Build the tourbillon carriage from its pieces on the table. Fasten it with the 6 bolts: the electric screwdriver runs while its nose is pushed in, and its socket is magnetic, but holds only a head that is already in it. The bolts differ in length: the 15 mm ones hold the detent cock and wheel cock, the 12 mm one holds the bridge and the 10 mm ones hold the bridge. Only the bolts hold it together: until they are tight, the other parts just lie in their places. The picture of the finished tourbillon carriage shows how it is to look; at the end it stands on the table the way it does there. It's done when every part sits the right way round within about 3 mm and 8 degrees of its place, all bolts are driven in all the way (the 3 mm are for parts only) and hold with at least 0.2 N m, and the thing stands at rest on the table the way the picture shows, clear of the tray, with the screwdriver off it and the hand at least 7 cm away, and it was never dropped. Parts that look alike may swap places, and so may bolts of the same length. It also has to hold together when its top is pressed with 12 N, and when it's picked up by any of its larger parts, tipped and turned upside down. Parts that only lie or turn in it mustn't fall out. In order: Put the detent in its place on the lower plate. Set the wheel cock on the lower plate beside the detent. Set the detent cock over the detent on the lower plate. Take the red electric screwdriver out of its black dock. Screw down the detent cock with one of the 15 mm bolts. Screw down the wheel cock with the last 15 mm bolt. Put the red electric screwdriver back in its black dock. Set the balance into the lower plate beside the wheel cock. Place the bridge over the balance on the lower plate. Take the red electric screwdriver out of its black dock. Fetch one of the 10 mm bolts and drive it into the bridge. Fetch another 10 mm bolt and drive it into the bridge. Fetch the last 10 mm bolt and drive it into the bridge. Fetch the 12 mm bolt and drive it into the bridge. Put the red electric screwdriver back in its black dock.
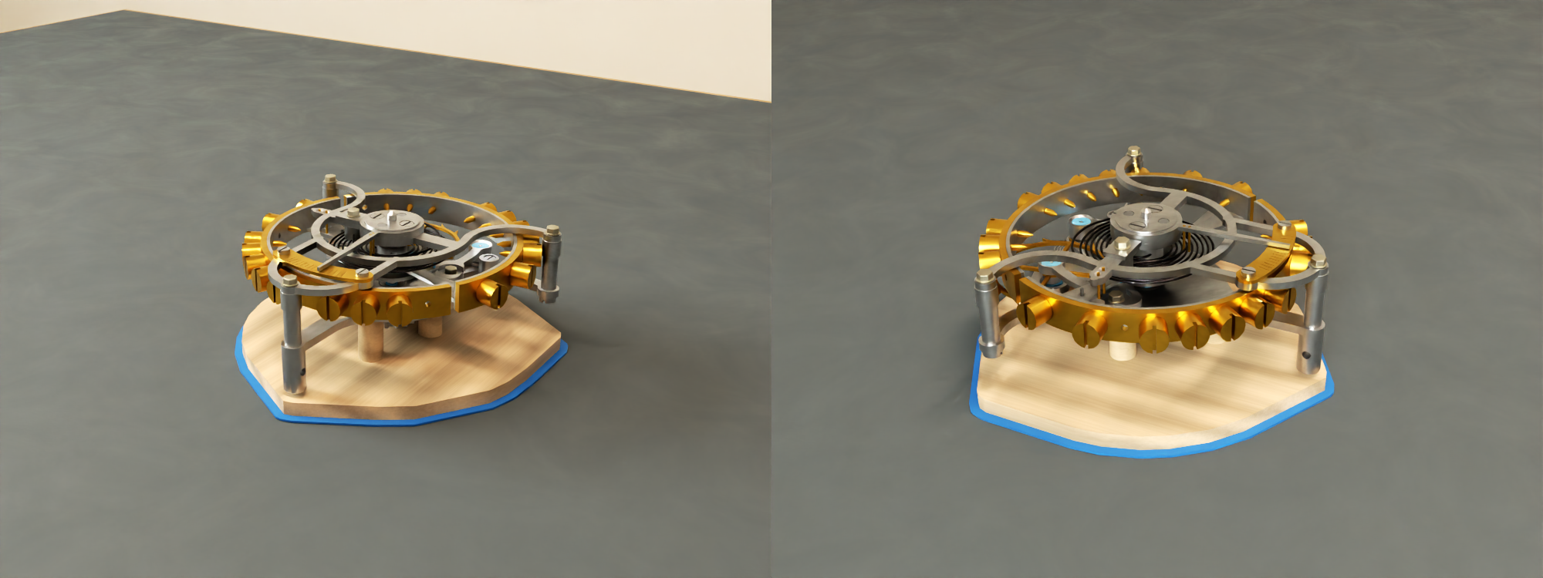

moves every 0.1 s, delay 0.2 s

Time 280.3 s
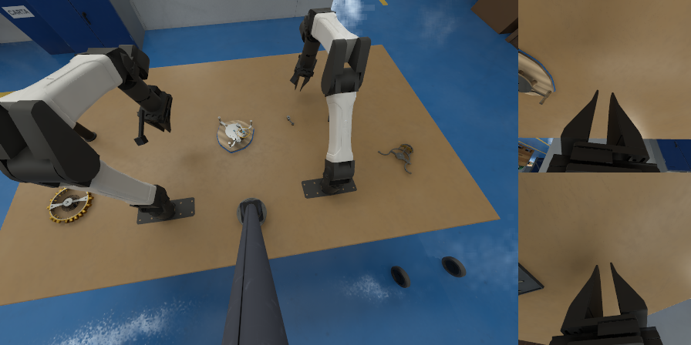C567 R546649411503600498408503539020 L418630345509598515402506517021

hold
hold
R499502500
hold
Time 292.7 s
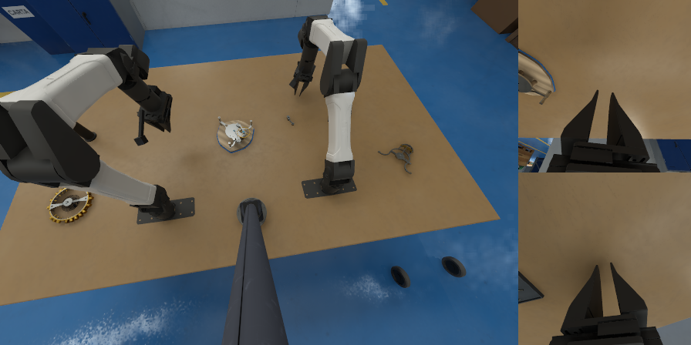C567 R546650411503600497408504539020 L418630345509598515402506517021

R507481509515504490500
R509479511521506487500
R510484510526508485500
R511493507527509485500
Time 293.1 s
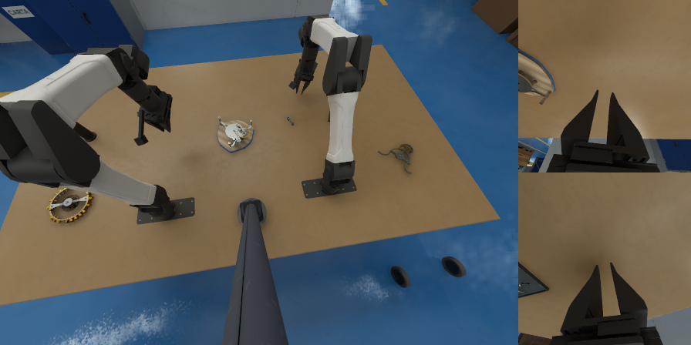C567 R548646415513598513410506543020 L418630345509598515402506517021

R512504504525509487500
R513511504520507490500
R513514504513505493500
R510513506508503496500
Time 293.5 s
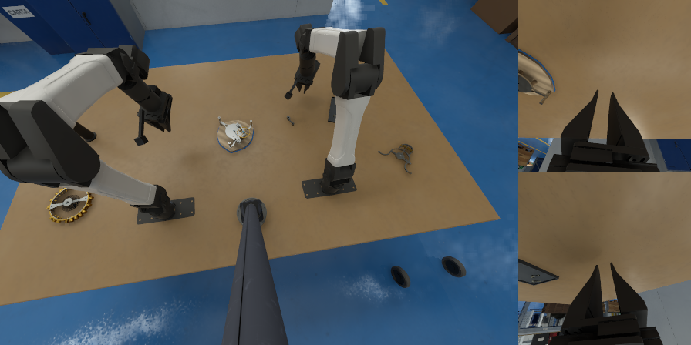C567 R552646417530587539416505553020 L418630345509598515402506517021

R505508507
R503503507
R503500505
hold
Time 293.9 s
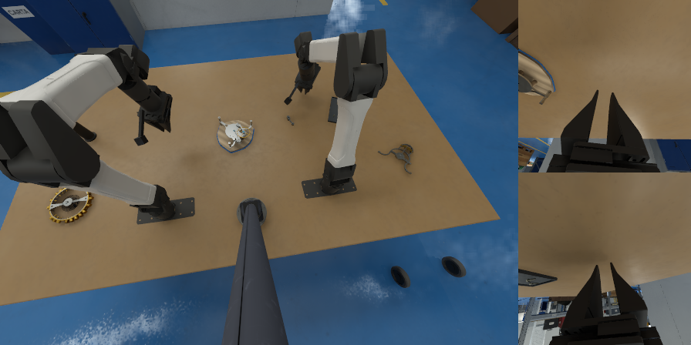C567 R554651418534583544417504556020 L418630345509598515402506517021

hold
hold
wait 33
R501494507
R501492509502501500500
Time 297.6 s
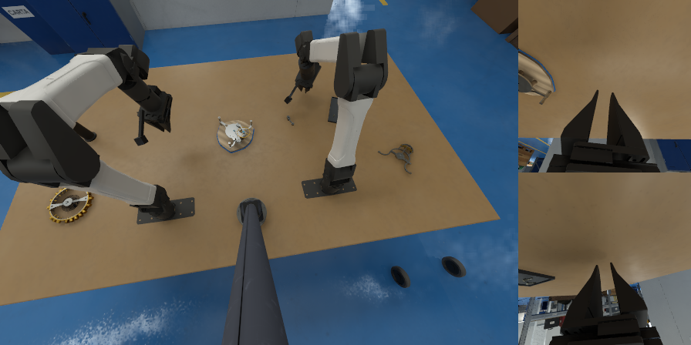C567 R555652418534584543417505556020 L418630345509598515402506517021

R502493511502502500500
R503497511500503500500
R504501512499504500500
R505503513499504499500
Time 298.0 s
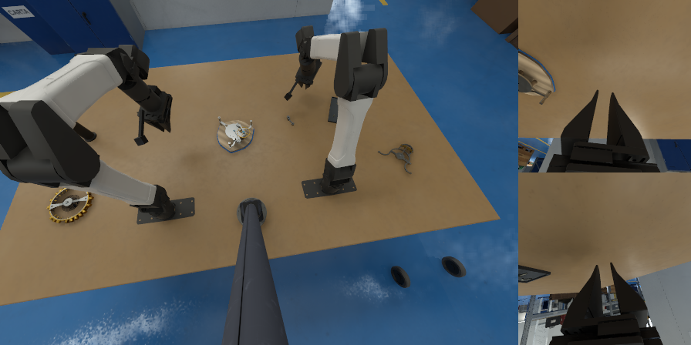C567 R555649422534583545418503557020 L418630345509598515402506517021

R504503511500503499500
R504503509
hold
R503502502500501500500
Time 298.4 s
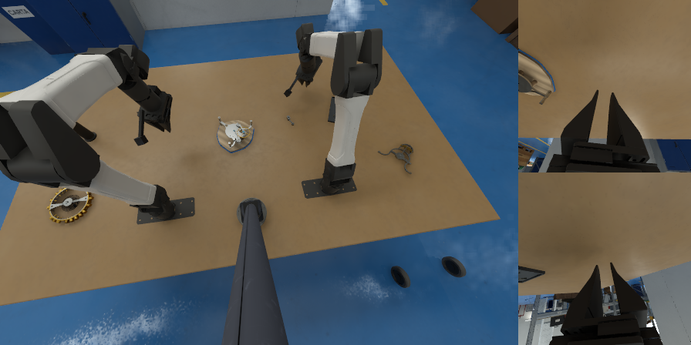C567 R556650425536583544420503560020 L418630345509598515402506517021

R502502501
hold
hold
hold
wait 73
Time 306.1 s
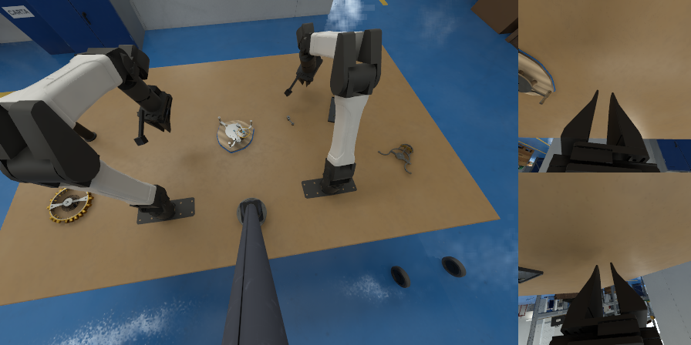C567 R556650426536582543420503560020 L418630345509598515402506517021

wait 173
R501501500500501500504
R499500497498499500500
R496498492496496500500
R492494482492490500500
R486488472488484500500
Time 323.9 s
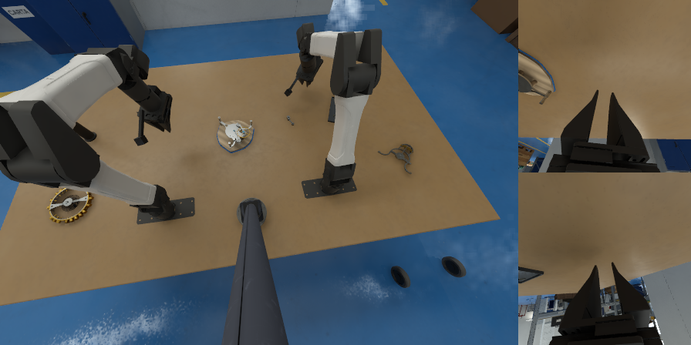C567 R556650425535583542419504559024 L418630345509598515402506517021

R480482462484477500500
R477479454481473500500
R478481448480470501500
R480485443479469502500
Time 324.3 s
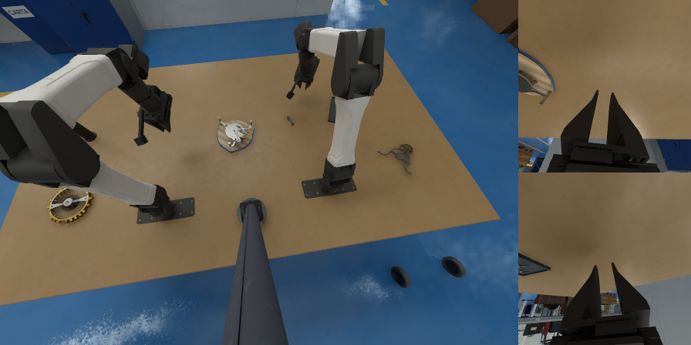C567 R550646413526590535408513537024 L418630345509598515402506517021

R482489441479469502500
R483491441479469503500
R485495442480469504500
R487500442480470505500
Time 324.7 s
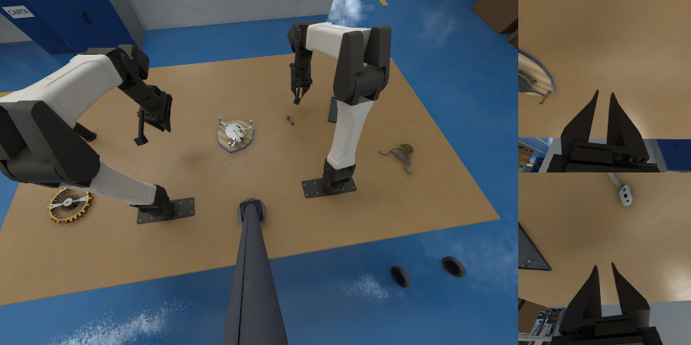C567 R543642394514597518401515497024 L418630345509598515402506517021

R490506449483473505500
R492511458486477504500
R495515470490484503500
R498517480493490502500
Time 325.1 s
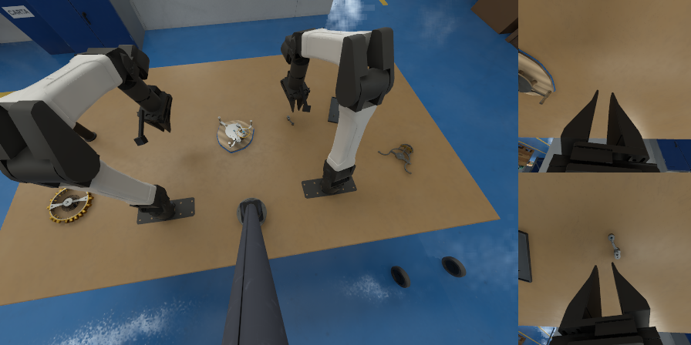C567 R539644377505600501407505463024 L418630345509598515402506517021

R499515490
R499512496
hold
R499505499
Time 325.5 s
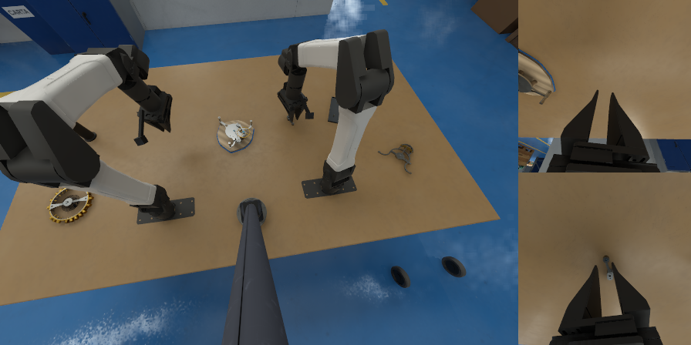C567 R539649372504600496410502456024 L418630345509598515402506517021

hold
hold
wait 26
R499505498
R499507498
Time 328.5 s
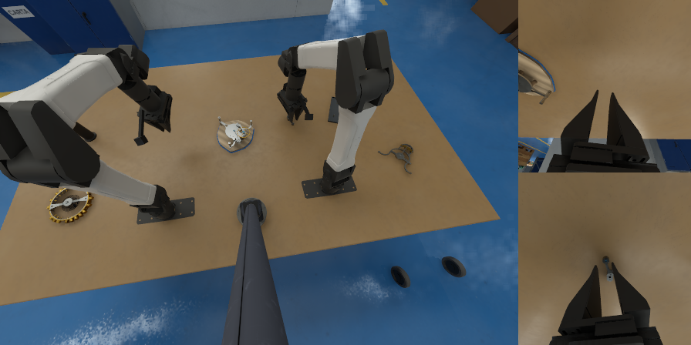C567 R539649372504600496410502456024 L418630345509598515402506517021

R499509497499498501500
R498510497499498501500
R498512497
R499511498
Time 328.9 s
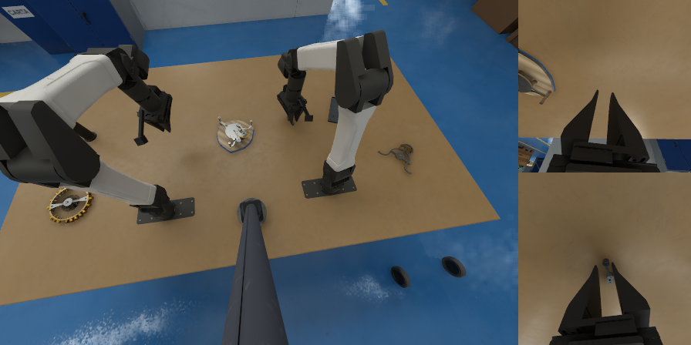C567 R539651372503600495411501455024 L418630345509598515402506517021

R499510499499499500500
R499507499
R499505498
R499505498499499500476
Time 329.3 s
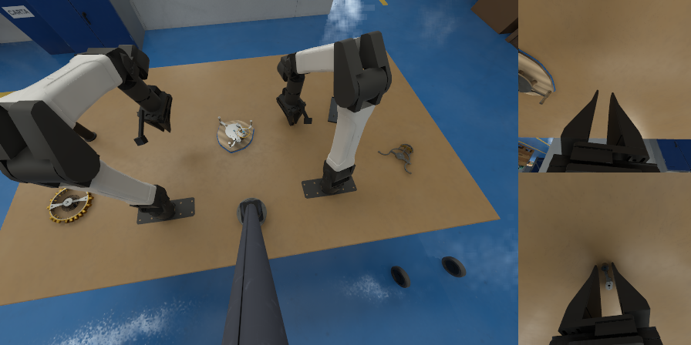C567 R539654372504600495411501454024 L418630345509598515402506517021

hold
hold
hold
hold
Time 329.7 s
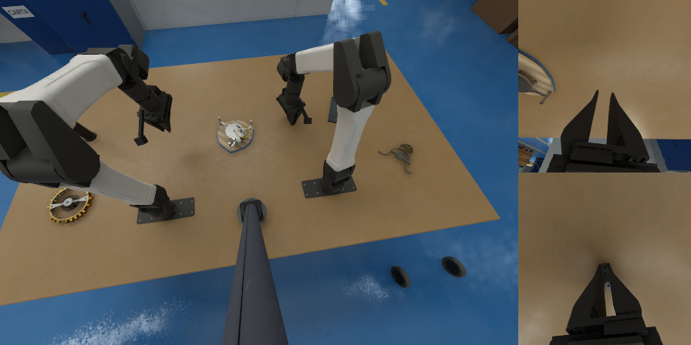C567 R538654372503600495411501454011 L418630345509598515402506517021

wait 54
R500503498
R500500498
R499495498499499500500
R496487499500499502500
R490480501503498504500
R478475503508496510500
R465474502512493515500 L502499501502501499503
R451475500516490522500 L507497502504501497500
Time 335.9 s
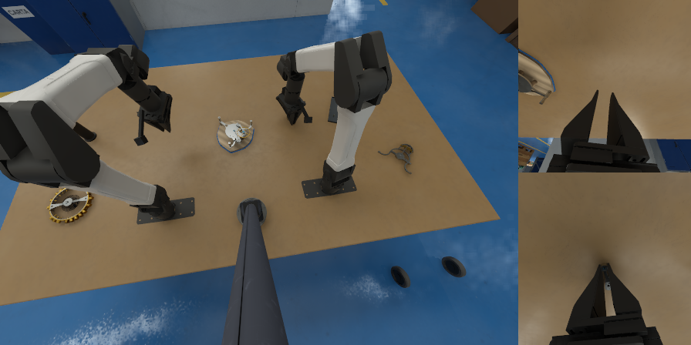C567 R537650371501600496412499453011 L418630345509598515402506517021

R442477495518488526500 L514495504508501494500
R438476490519486529500 L525490507514502489500
R438473486519484529500 L536485509520504484500
R440468481518483530500 L546477510524506479500
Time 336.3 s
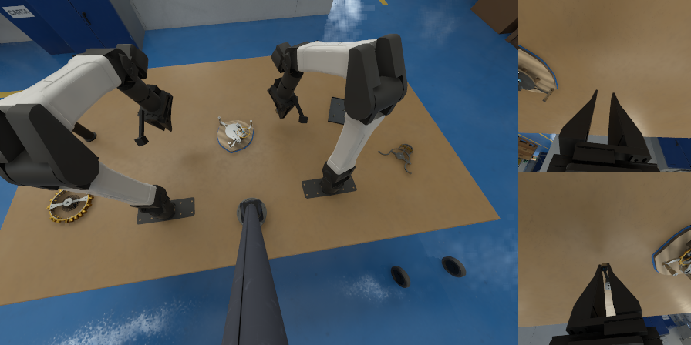C567 R520642371474596513420487442011 L421629346514597521402510519024

R443464476517482530500 L551471507526509476500
R448460469517481530500 L554466501527511475500
R453458463516479529500 L553463493527513475500
R459458458516478528500 L551461484526516476500
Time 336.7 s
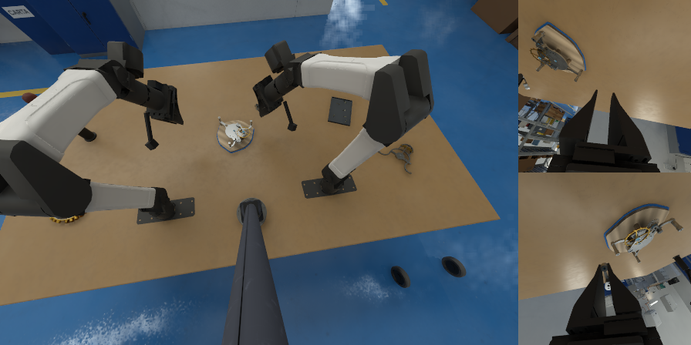C567 R499632365439576523441476423011 L436621349539581544409527532024

R465458455515478527500 L547459477525518476500
R472459451515478526500 L544459469523520478500
R479459447515477526500 L540459462523522479500
R486459443514477525500 L536462454522525481500
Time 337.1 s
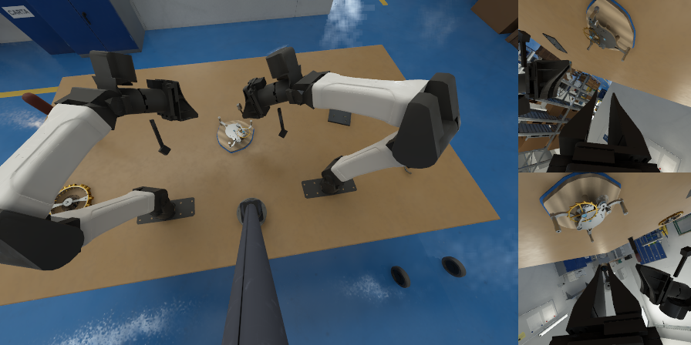C567 R485617351413547516471477407011 L453607344568549555427537558024

R492461442514477524500 L532467450522526483500
R498465444513478522500 L528474448520525485500
R502471451512481519500 L524480451518523488500
R504480463510485514500 L521487460514519491500
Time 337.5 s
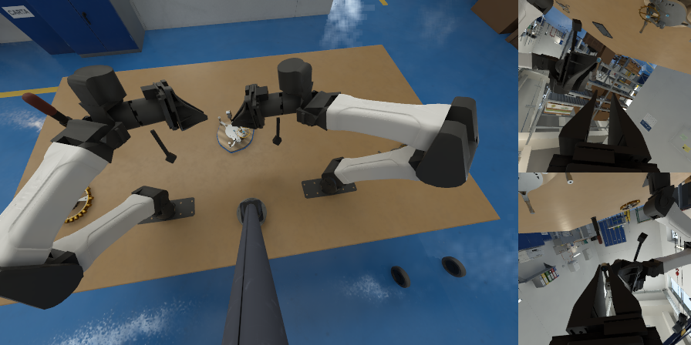C567 R480603331402517495503489401011 L466593329590517540457531585024

R503486475507490510500 L518492472510514495500
R502493486504494505500 L515496484506508497500
L511499494
R501499498502499501500 L507501499
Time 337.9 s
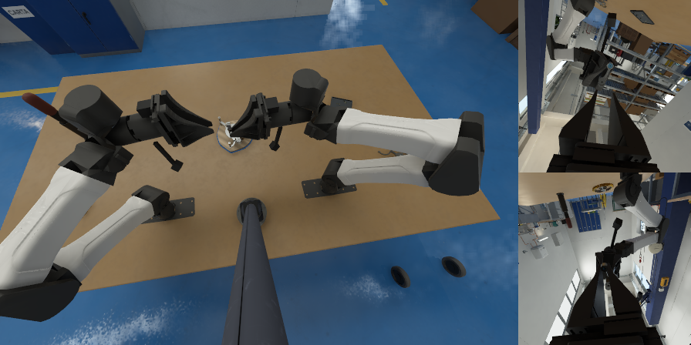C567 R481596319402503480520500402011 L473588316598502521479520596024

hold
hold
hold
hold
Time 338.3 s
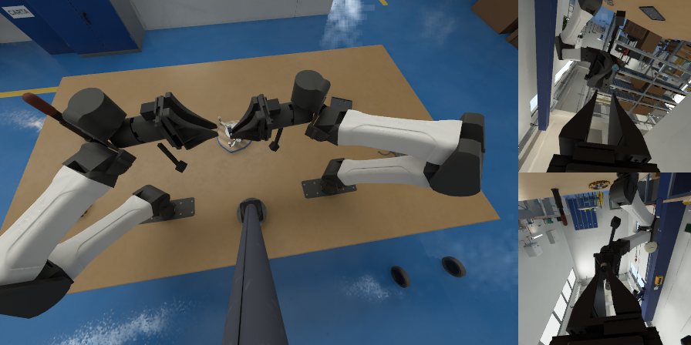C567 R481596319402502479521502402011 L475588315598501519481518596024

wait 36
L503501502500500500500
L506499503501500500500
L509500505
L513500506501500501500
L514500506
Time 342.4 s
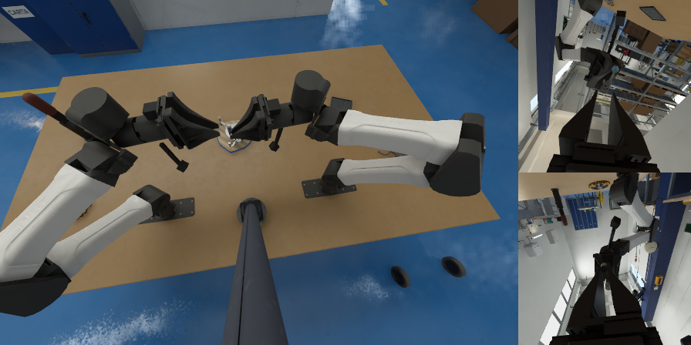C567 R481596319402502479521502402011 L476588316598501519481518597024

L514499505
L511498504
L509498503
hold
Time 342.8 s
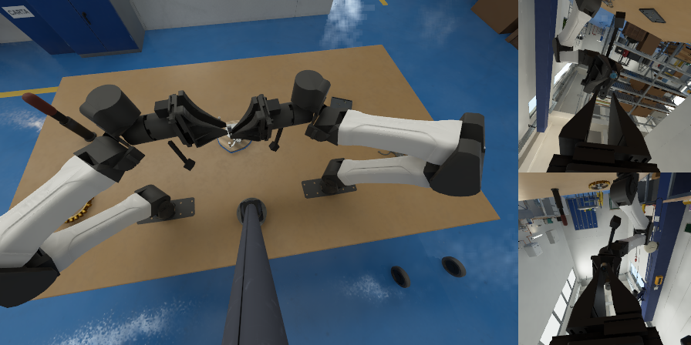C567 R481596319402502479521502402011 L481589317598502519481518597024

L503497501
hold
hold
L501497501501500500476
hold
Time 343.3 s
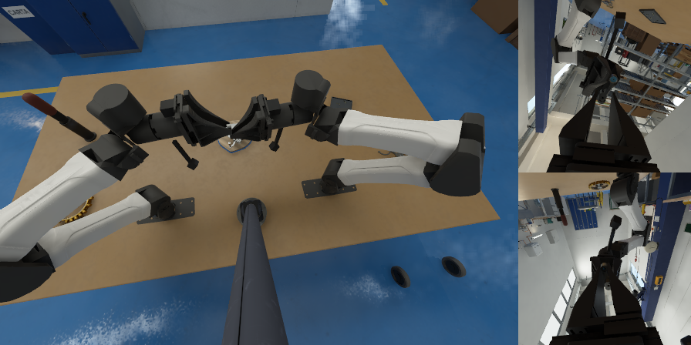C567 R481596319402502479521502402011 L482589317598502519481518596024

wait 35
L500497502
hold
R500500497501499500514 L501496501501499499500
R500500497500499500512
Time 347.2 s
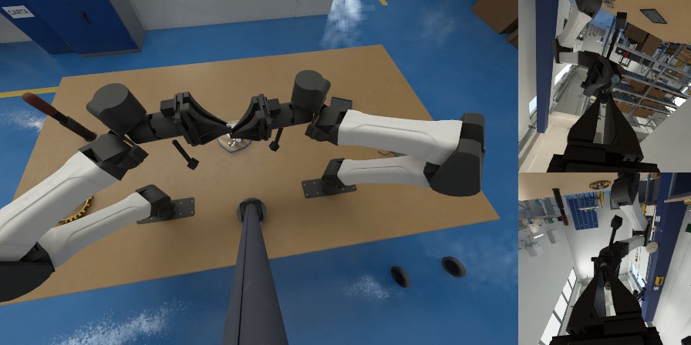C567 R481596319402502480520502402011 L482589317598502518482518597011

L500496502
hold
R502500499
R505500499
R510500500
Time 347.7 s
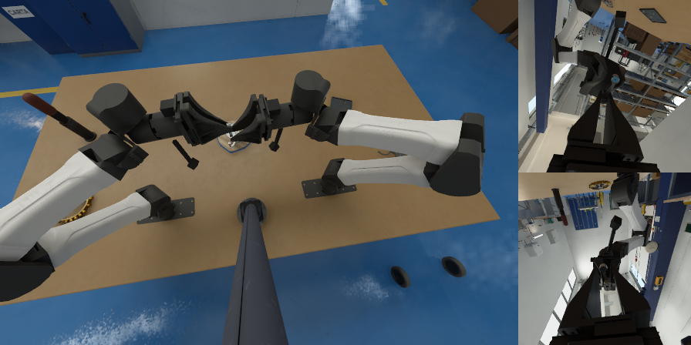C567 R481596319402502479521502402024 L482589317598502519481518597011

R517500503
R522501508499501499500
R523504516497505496500 L497497501500500500500
R520510525494510491500 L495498502497499500500
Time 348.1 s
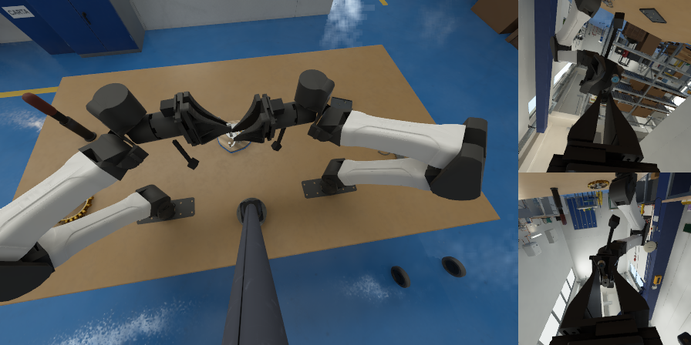C567 R485596320402502479521502402023 L482589317598502519481518597011

R515516536490515486500 L494499505491497501500
R511519543487520482500 L495502508485494502500
R509522550485523479500 L498504512477492503500
R510527552485525477500 L500507516471490504500
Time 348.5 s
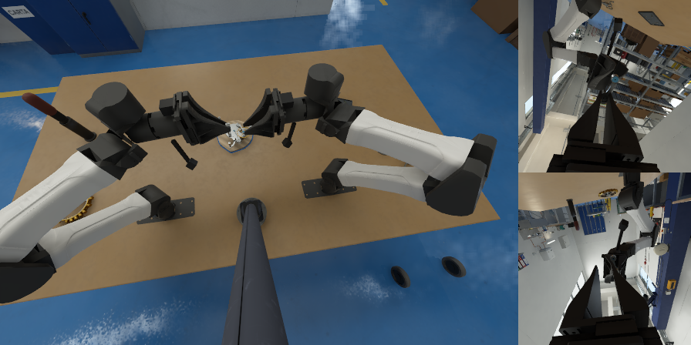C567 R491600329401513491508492401023 L481589319598505521479524595011

R515531550485525475500 L502509519467488504500
R521534545485525473500 L504510521466487504500
R529534540485523471500 L504512521465485505500
R535533535485522470500 L503513522465484506500
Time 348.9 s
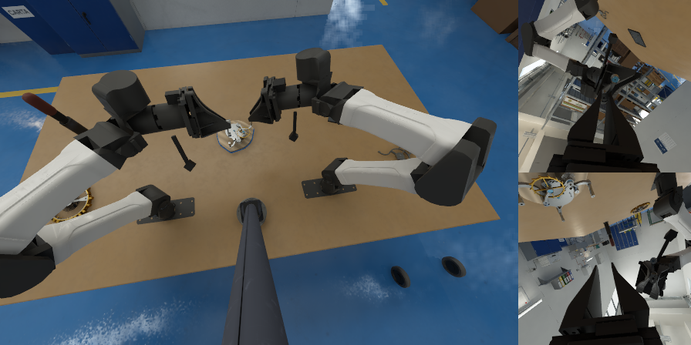C567 R495610346410541515474477406023 L481593324594519528466552578011

R541531530485521469500 L502515522466483506500
R546529524486519468500 L502516522466482506500
R551525519486517467500 L501517521467481507500
R553521514486515467500 L501518520468480508500
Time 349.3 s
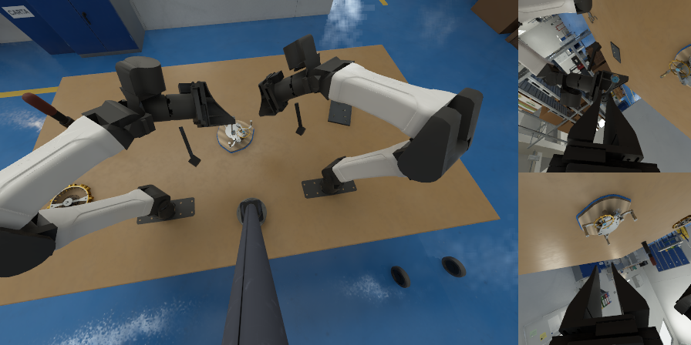C567 R507621358437573525442477421023 L482598330586539533450575543011

R552516509486512469500 L500520520469479508500
R547511506487510472500 L499522520469478509500
R537507503490507479500 L497523519469478510500
R525504502493504486500 L496524518470477511500
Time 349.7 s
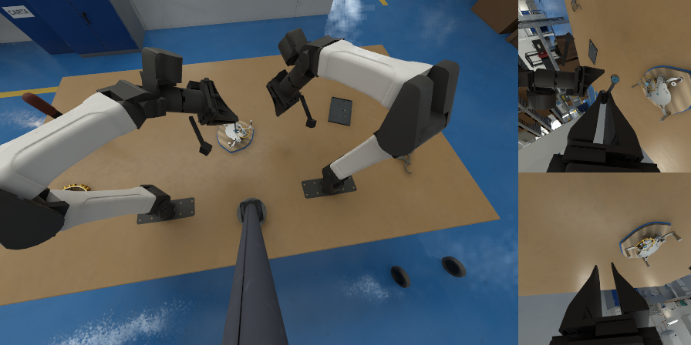C567 R525628362473594519424492436023 L483605337573560533437578500011

R514502501496502492500 L495525516472477512500
L494526516473476513500
L492526516474475514500
L491527515475475515500
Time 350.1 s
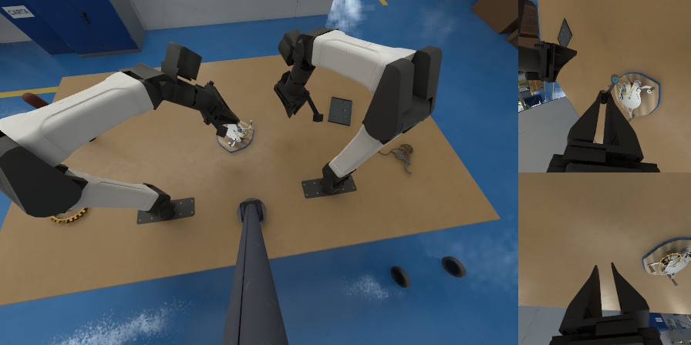C567 R533630363490599512420500440023 L482614342555579525433560457011

L489527513476475516500
L487528511477475517500
L485528510479475519500
L485529509481476519500
